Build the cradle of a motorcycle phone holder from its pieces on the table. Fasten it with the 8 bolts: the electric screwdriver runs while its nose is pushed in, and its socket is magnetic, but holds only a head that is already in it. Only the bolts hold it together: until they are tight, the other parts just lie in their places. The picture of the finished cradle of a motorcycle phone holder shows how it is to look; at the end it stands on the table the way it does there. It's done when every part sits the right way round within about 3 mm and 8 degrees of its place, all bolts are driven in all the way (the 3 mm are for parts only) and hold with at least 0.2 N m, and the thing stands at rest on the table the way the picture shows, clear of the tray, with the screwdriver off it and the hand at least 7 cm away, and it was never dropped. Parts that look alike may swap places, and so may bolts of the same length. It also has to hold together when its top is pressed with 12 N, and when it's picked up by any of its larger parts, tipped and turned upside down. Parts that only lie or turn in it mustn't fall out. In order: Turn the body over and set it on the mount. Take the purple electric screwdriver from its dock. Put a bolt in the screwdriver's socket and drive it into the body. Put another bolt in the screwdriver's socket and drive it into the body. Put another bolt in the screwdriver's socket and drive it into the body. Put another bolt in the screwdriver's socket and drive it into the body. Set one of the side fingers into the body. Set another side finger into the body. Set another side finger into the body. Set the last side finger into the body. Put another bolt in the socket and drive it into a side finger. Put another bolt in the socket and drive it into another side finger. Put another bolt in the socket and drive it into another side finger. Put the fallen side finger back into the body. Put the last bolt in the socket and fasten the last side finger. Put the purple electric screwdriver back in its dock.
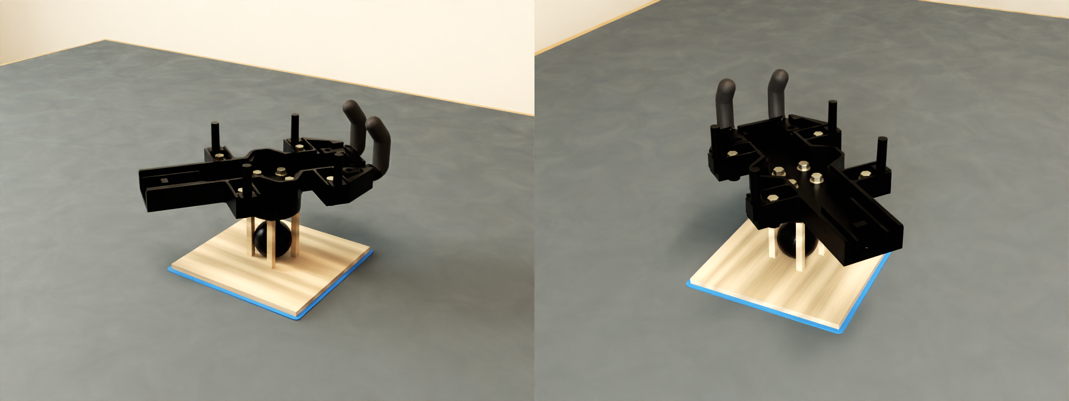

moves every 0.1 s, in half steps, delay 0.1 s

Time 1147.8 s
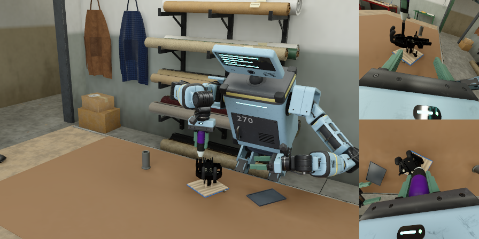C518 R523652610499600497405500531034e499607684 L581669610409518538539500592080e699671623

hold
R502510500
R502512500
hold
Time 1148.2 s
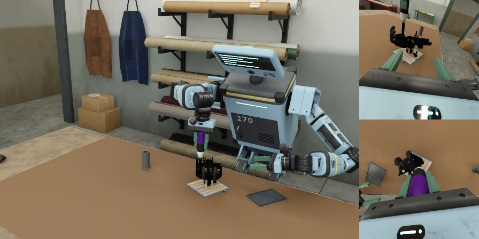C518 R523653610499600497405500531034e499607684 L581670610409518538539500592080e699671623

hold
hold
R502512500
hold
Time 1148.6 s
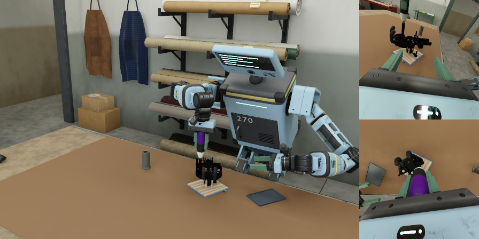C518 R523653610499600497405500531034e499607684 L581670610409518538539500592080e699671623

hold
R500510500
hold
R500510500
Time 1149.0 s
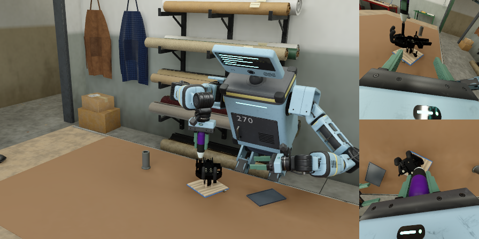C518 R523653610499600497405500531034e499607683 L581670610409518538539500592080e699671623

hold
hold
hold
R500512500
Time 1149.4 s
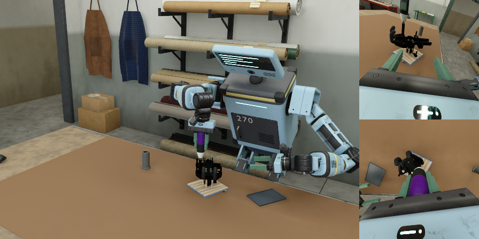C518 R523653610499600497405500531034e499607684 L581670610409518538539500592080e699671623

hold
R500512500
hold
hold
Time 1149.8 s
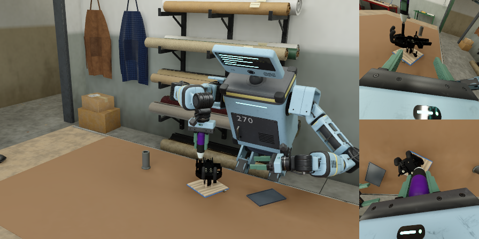C518 R523653610499600497405500530034e499607684 L581669610409518538539500592080e699671623

hold
hold
hold
hold
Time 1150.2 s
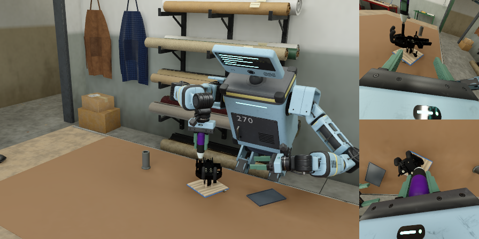C518 R523654610499600497405500531034e499608684 L581670610409518538539500592080e699671623

hold
hold
hold
hold
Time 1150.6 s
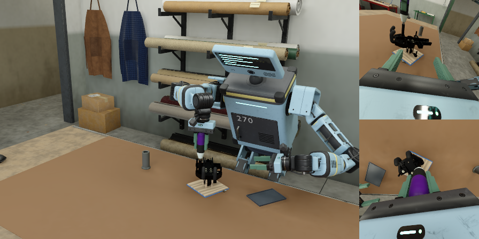C518 R523654610499600497405500530034e499608684 L581670610409518538539500592080e699671623

hold
hold
hold
hold
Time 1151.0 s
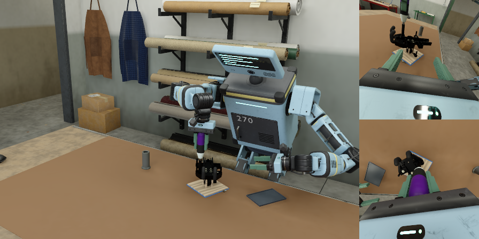C518 R523654610499600497405500530034e499608684 L581670609409518538539500592080e699671623

hold
hold
hold
hold
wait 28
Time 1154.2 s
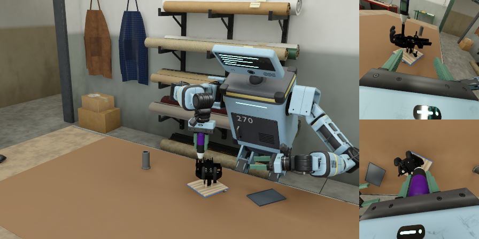C518 R523654610499600497405500531034e499608684 L581669610409518538539500592080e699671623

hold
hold
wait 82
L497504503500500498460
R500500500 L482518510496494493460
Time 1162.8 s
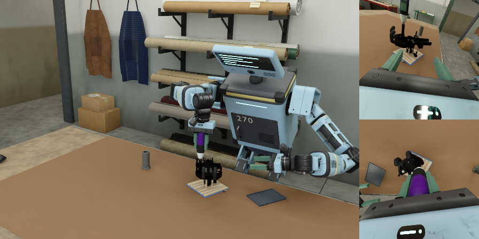C518 R523654610499600497405500531034e499608684 L581670610409518538539500592080e699671623

R500492500 L466532520493486487460
R500490500 L451546530494480483460
R502488500 L445552535496478481470e480488476
R502482501 L446548535496476482500
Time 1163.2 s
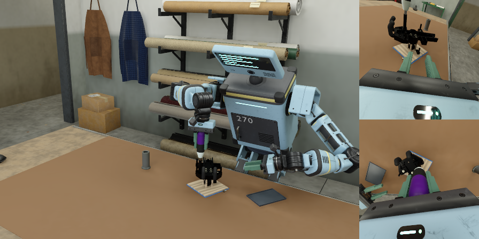C518 R523653610499600498405500531034e499607683 L573678615408529527528500596026e698670621

R502478501 L454542531496476484500
R500478502 L457540528499478486500e455552521
R503474512 L454538525497478488500e443588554
R506468525 L452540525498476490500e425616595
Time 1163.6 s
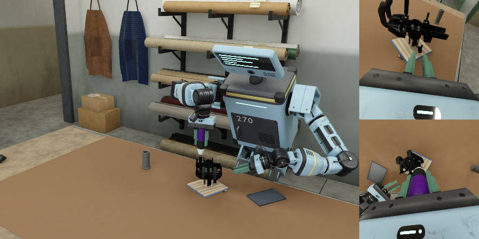C518 R523649610499600498405500531034e499605684 L562687621409540512512499599018e690675620

R507464537 L454538523500474490500e415616620
R508462554 L462536521500474490500e422590616
R510460572 L472530519498478492500e437560599
R510466570 L482518512499486496500
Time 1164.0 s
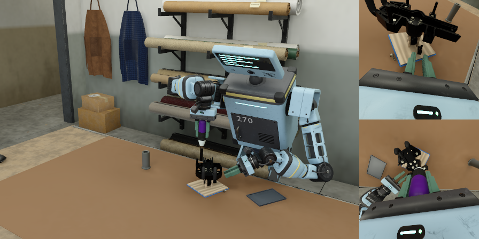C518 R525641620499600497405500531034e495602689 L553695626411545495495499600018e674697642

R508476554
R505486530
hold
hold
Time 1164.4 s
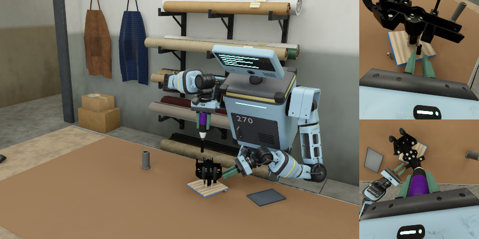C518 R526637629499600497405500531034e490599696 L551696627412546492490500600018e669701650

hold
hold
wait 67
L498500500500500500497e494502508
L485504499e478508519
